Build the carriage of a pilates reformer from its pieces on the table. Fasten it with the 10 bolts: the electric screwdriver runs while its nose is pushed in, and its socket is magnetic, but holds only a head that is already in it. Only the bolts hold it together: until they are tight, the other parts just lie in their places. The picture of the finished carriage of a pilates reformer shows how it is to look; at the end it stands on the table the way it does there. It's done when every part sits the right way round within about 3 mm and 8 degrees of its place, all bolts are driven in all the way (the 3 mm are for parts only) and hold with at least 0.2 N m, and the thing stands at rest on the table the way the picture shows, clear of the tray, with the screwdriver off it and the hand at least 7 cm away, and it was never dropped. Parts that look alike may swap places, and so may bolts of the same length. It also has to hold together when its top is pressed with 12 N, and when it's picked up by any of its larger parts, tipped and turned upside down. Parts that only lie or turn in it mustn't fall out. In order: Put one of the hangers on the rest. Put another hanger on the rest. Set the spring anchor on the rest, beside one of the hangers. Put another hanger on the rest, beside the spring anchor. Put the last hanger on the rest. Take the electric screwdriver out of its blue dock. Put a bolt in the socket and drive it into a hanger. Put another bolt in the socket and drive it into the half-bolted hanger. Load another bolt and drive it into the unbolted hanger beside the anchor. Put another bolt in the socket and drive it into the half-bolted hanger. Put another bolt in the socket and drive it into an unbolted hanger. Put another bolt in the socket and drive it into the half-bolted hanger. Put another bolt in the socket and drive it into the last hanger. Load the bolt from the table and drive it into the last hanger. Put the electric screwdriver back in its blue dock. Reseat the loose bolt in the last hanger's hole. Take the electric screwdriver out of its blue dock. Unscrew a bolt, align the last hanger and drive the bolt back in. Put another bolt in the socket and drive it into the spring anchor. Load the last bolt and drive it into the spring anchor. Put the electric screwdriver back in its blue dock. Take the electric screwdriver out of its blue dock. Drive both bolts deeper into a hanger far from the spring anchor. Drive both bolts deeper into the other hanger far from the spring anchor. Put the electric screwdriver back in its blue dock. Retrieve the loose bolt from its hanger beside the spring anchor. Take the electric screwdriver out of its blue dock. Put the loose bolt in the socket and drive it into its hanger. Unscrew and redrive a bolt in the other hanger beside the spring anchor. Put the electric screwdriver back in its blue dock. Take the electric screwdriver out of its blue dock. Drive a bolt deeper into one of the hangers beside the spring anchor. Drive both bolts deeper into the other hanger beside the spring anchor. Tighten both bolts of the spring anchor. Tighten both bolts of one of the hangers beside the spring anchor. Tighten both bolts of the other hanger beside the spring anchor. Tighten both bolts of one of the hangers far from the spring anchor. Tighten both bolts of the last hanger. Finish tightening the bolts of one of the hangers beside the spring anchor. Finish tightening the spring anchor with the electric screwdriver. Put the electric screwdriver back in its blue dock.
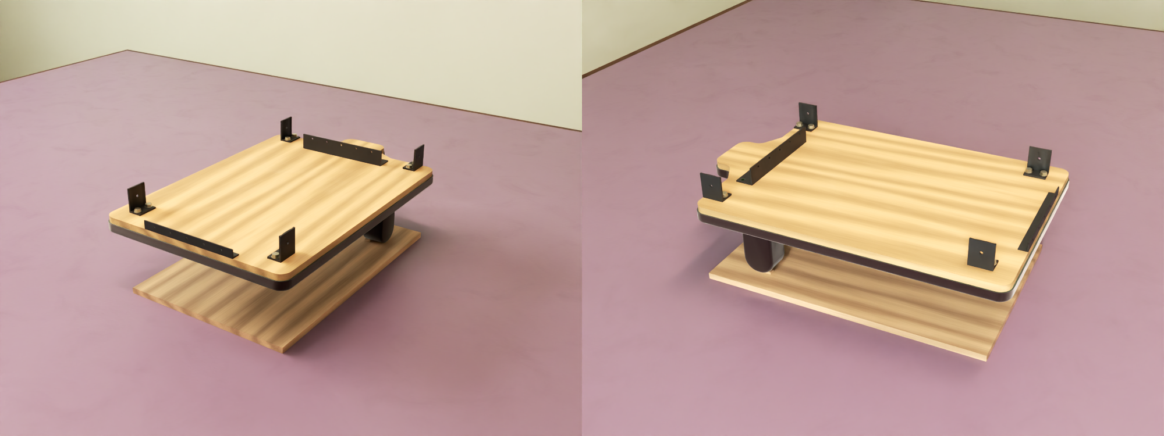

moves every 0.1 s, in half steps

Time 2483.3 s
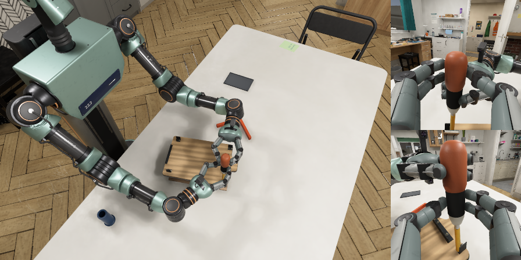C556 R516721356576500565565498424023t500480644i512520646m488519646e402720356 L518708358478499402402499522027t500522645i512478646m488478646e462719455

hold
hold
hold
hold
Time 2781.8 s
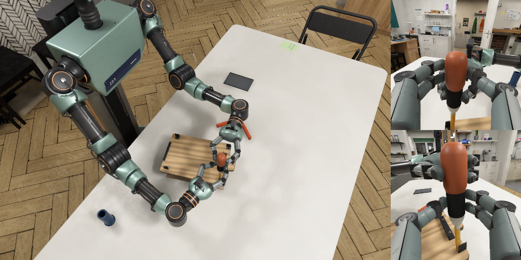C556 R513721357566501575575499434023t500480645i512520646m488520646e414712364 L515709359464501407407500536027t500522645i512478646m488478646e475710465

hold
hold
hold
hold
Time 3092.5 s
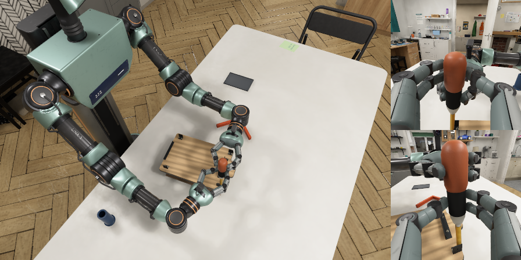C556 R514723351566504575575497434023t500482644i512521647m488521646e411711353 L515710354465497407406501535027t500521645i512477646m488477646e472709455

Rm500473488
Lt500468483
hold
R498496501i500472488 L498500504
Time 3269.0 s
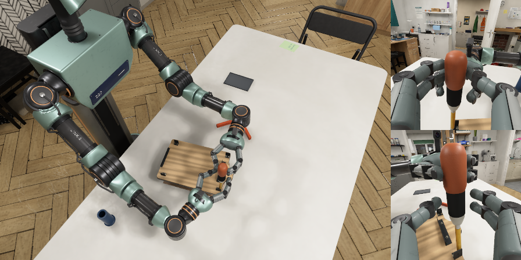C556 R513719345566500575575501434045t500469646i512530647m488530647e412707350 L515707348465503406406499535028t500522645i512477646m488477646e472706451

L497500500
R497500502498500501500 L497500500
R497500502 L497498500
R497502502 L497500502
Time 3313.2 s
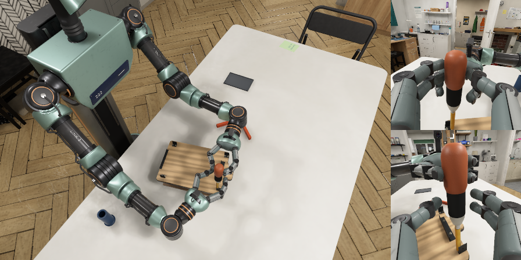C556 R510720346566500575575500434044t500469645i512530647m488530646e408710351 L512708349464502407407499536028t500521644i512477646m488477646e469709452

Rt500504500i500494499m500495500 L497500502
R498500504 L497502502
R498500504t500504500i500495500
Rt500504500i500496500m500496500
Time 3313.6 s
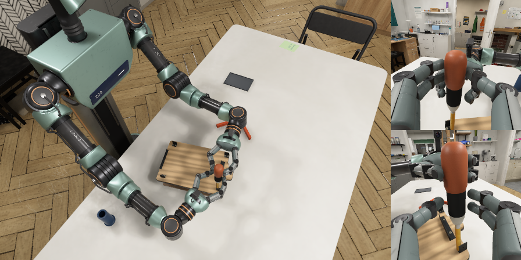C556 R510721346566500575575500434036t500473645i512525646m488526646e408710351 L512709349464502407407499536028t500521644i512477646m488477646e469709452

Rt500504500i500496500m500496500
Rt500504500i500495500m500496500
Rt500504500i500499500m500496500
Rt500504500i500501500m500501500
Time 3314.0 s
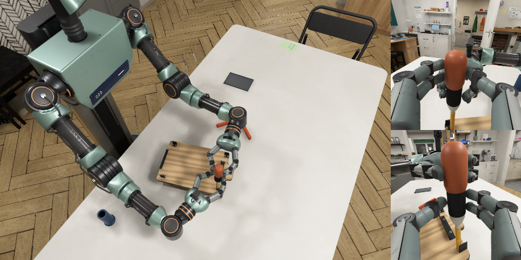C556 R510721346566500575575500434028t500477645i512523647m488523647e408711351 L512710349464503407407499536028t500522644i512477646m488477646e469709452

Rt500504500m500501500 L497496502
Ri500496499m500497499
Rt500515494i500486496m500486496
Rt500526486i500476491m500476491
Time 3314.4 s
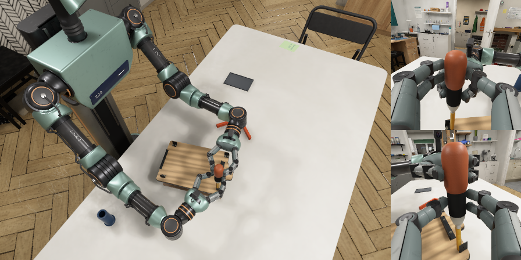C556 R510721346566500575575500434025t500480645i512522646m488522646e408711351 L512709349464503407407499536028t500522644i512477646m488477646e469709452

Rt500531482i500473489m500473489
Rt500530483
Rt500530483m500473489
Ri500473489 Lm500525490
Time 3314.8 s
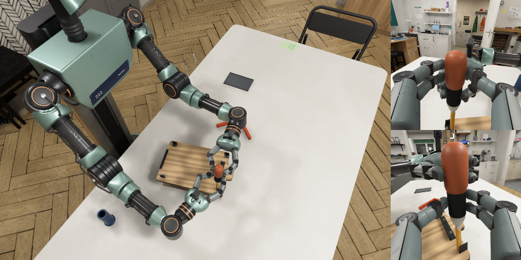C556 R510721346566500575575500434023t500482644i512521646m488521646e408711351 L512709348465503407406499535028t500522645i512477646m488477646e469709452

Rt500530484
hold
hold
hold
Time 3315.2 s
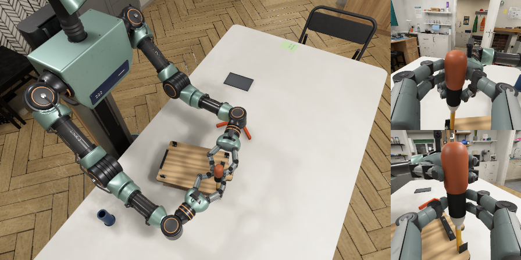C556 R510721346566500575575500434023t500482644i512521646m488521646e408711351 L512709348465502407406499535028t500522645i512477646m488477646e469709452

hold
hold
hold
hold
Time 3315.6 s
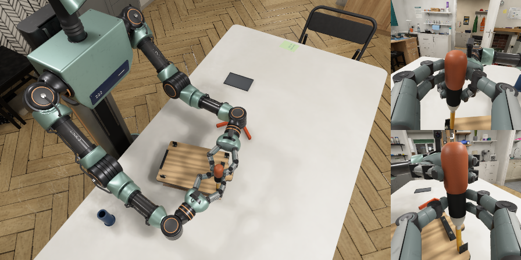C556 R510721346566500575575500434023t500482644i512521646m488521646e408711351 L512709348465502407406499535028t500522645i512477646m488477646e469709452

hold
hold
hold
hold
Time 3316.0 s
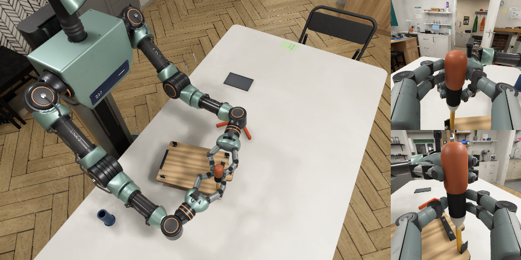C556 R510721346566500575575500434023t500482644i512521646m488521646e408711351 L512709348465502407406499535028t500522645i512477646m488477646e469709452

hold
hold
hold
hold
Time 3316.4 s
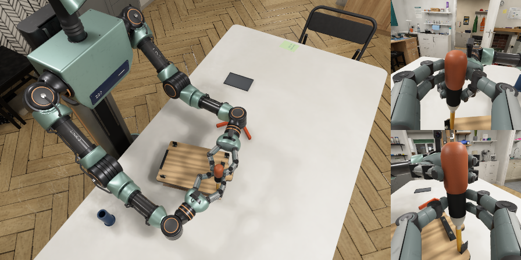C556 R510721346566500575575500434023t500482644i512521646m488521646e408711351 L512709348465502407406499535028t500522645i512477646m488477646e469709452

hold
hold
hold
hold
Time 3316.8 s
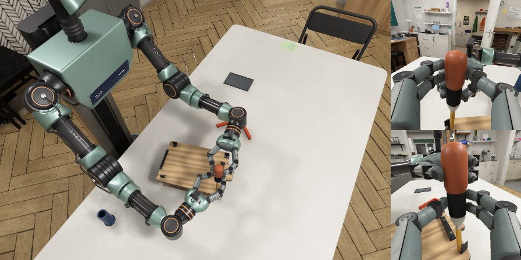C556 R510721346566500575575500434023t500482644i512521646m488521646e408711351 L512709348465502407406499535028t500522645i512477646m488477646e469709452

hold
hold
hold
hold
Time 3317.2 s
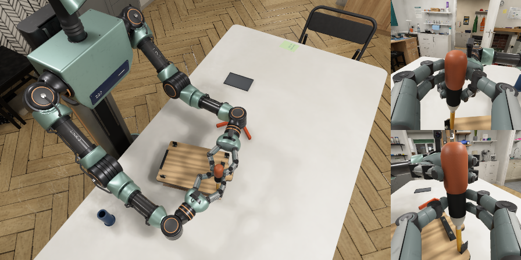C556 R510721346566500575575500434023t500482644i512521646m488521646e408711351 L512709348465502407406499535028t500522645i512477646m488477646e469709452

hold
hold
hold
hold
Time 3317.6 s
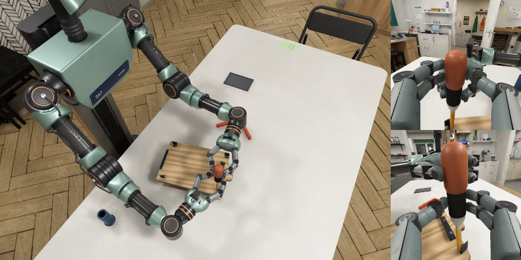C556 R510721346566500575575500434023t500482644i512521646m488521646e408711351 L512709348465502407406499535028t500522645i512477646m488477646e469709452

hold
hold
hold
hold
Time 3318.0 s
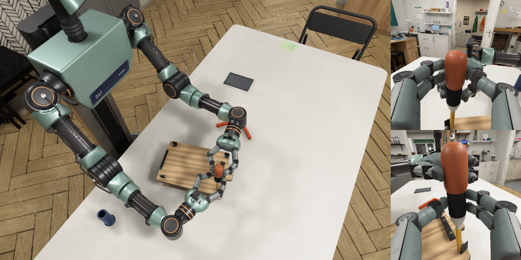C556 R510721346566500575575500434023t500482644i512521646m488521646e408711351 L512709348465502407406499535028t500522645i512477646m488477646e469709452

hold
hold
hold
hold
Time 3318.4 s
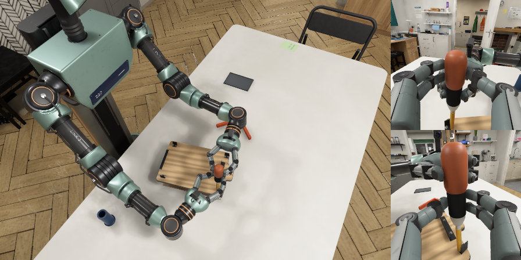C556 R510721346566500575575500434023t500482644i512521646m488521646e408711351 L512709348465502407406499535028t500522645i512477646m488477646e469709452

hold
hold
hold
hold
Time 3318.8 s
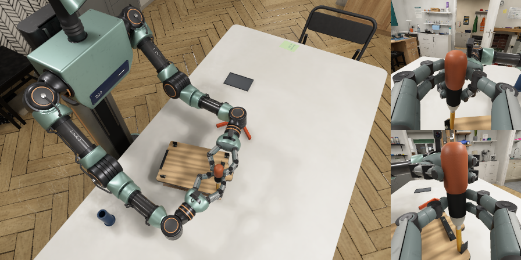C556 R510721346566500575575500434023t500482644i512521646m488521646e408711351 L512709348465502407406499535028t500522645i512477646m488477646e469709452

hold
hold
hold
hold
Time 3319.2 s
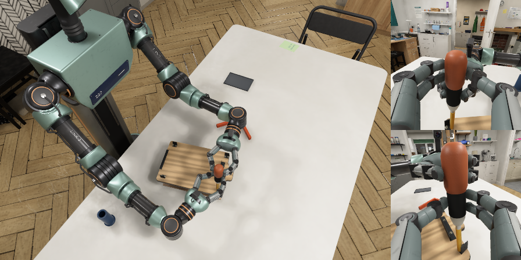C556 R510721346566500575575500434023t500482644i512521646m488521646e408711351 L512709348465502407406499535028t500522645i512477646m488477646e469709452

hold
hold
hold
hold
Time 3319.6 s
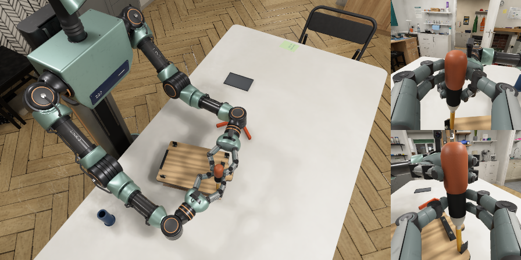C556 R510721346566500575575500434023t500482644i512521646m488521646e408711351 L512709348465502407406499535028t500522645i512477646m488477646e469709452

hold
hold
hold
hold
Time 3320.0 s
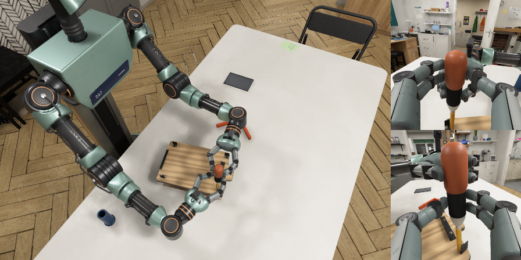C556 R510721346566500575575500434023t500482644i512521646m488521646e408711351 L512709348465502407406499535028t500522645i512477646m488477646e469709452

hold
R497500502 L498500504
R497504502 L498504504
R497510502 L500510503
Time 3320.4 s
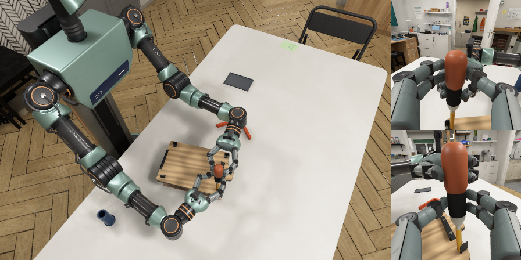C556 R510721346566500575575500434023t500482644i512521646m488521646e408710351 L512710349465502407407499535028t500522645i512477646m488477646e469709452

R497512502 L500512503
L500510503
R497506502501500502500t500529485m500472488 Lt500469485
Ri500472488 Li500524490
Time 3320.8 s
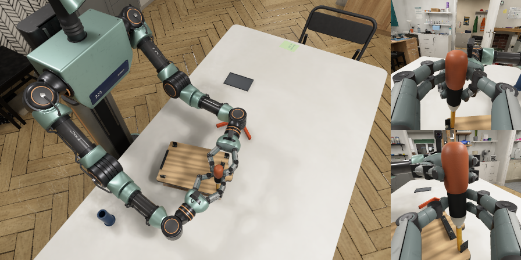C556 R510723346566500575575500434022t500482644i512522647m488522646e409710351 L512711349465502406406500535028t500523645i512478645m488478645e469709452

Lt500468484
L497502502i500523491m500523491
R498502501
R498496501 L498498504
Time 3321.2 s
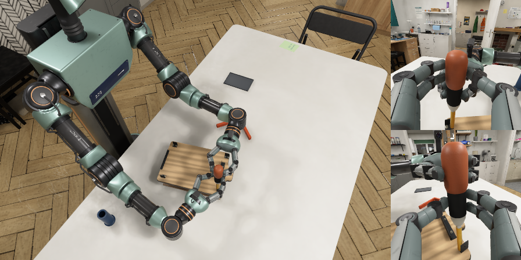C556 R510723346566500575575500434022t500482644i512521647m488522646e409710351 L512711349465502406406499535028t500523645i512478645m488478645e469709452

R498492501 L498492504
R498492501 L498492504m500524491
R497492500 L497494502
L497494502
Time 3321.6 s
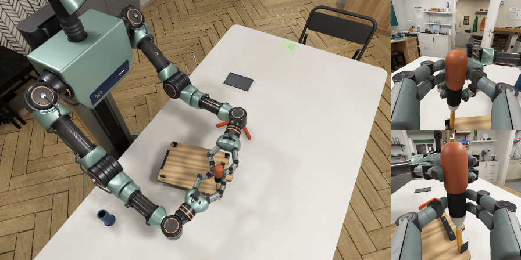C556 R510722346566500575575500434023t500482644i512521647m488521646e408710351 L512710349465502407406499535028t500522645i512478645m488478645e469709452

Li500524490
hold
hold
hold
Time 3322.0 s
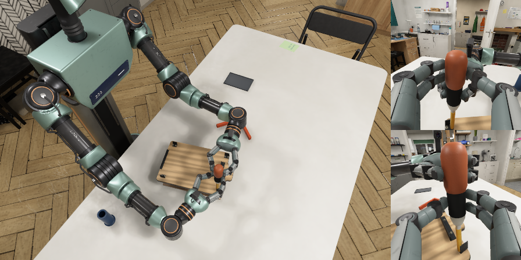C556 R510721346566500575575500434023t500481644i512521646m488521646e408711351 L512710349465502407407499535028t500522645i512478645m488478645e469709452

hold
hold
Rt500526487i500477490m500476490
R500498500500494500500t500511496i500490497m500490497 L497498502500496500500
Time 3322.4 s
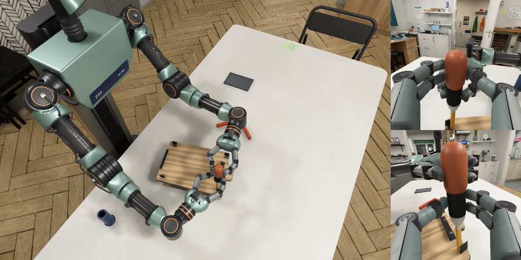C556 R510721346566500575575500434023t500481644i512521646m488521646e408710351 L512710349464502407407499536028t500522645i512478645m488478645e469709452

R500498500500488500500t500499500i500501500m500501500 L497498502500490500500
R498496501500490500500t500499500i500502500m500502500 L497496502500490500500
R498496504t500498500i500503500m500503500 L498496504
R498494504t500497500i500504500m500504500
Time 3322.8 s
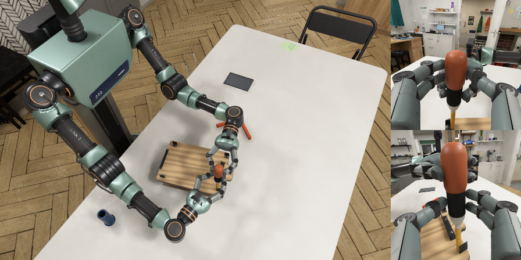C556 R510721346562500579579500438028t500478645i512523647m488523647e412705349 L512710349470503405405499530028t500522645i512478645m488478646e466712452

Rt500492500i500507500m500507500 L498494504
R498494504t500492500
R498494504 L497492502
R498494504
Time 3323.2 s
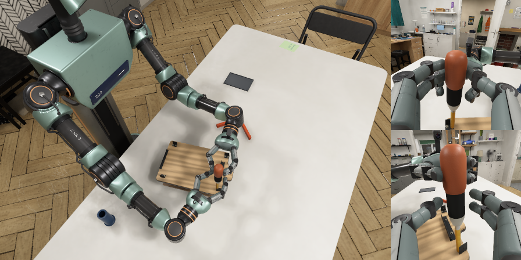C556 R510721346562500579579501438042t500470645i512529647m488529647e412705349 L512710349470503405405499530028t500522645i512478645m488478646e466712453

R498492504 L497490502
hold
R496492505 L498488504
R495492504500502500500 L498490504500502500500
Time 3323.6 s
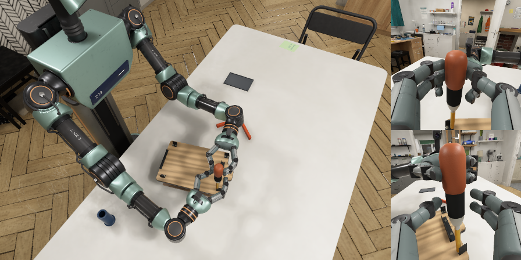C556 R510720346562500579579500438044t500469645i512530647m488530647e412705349 L512708349470503405405499530028t500522645i512478645m488477646e466712453

R495492504500506500500 L500490503500504500500
R495492504500508500500 L500490503500508500500
R495492504500508500500 L500492503500508500500
R497492502500506500500 L500492503499506498500
